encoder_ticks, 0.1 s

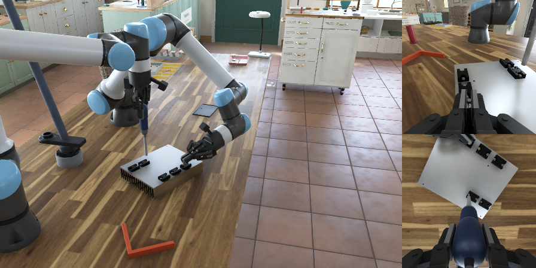R joints 40 -1 103 101 90 40, 335 -9 264, 0 -1 -100, 0 -100 1, 34. L joints 10 41 89 64 32 21, 495 0 88, -62 -75 -22, -77 64 -1, 6. Camera 802 -1122 781, -20 87 -46, 97 22 0
2507,2041,3217,3201,3068,2506,34,2164,2512,3064,2781,2415,2288,6

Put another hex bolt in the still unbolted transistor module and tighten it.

2507,2040,3216,3200,3069,2506,24,2165,2516,3067,2789,2414,2289,3
